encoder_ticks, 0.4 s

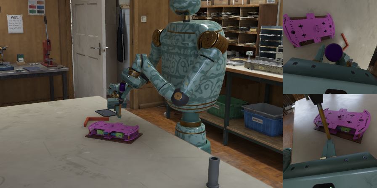R joints 4 33 -19 99 104 -67 125, 396 -142 66, 23 83 -51, 96 -27 0, 0. L joints 36 -3 -53 111 57 -131 124, 419 -67 206, 44 -24 -86, 20 -91 36, 32. Torso joints 366. Base. Camera 1194 1558 626, -47 -85 -23, -88 48 1
2097,2422,1828,3174,3234,1287,3473,0,2455,2016,1442,3313,2691,562,3455,32,366,0,0,2048

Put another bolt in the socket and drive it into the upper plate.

2097,2420,1829,3175,3239,1289,3470,17,2455,2015,1450,3316,2702,560,3453,0,366,0,0,2048
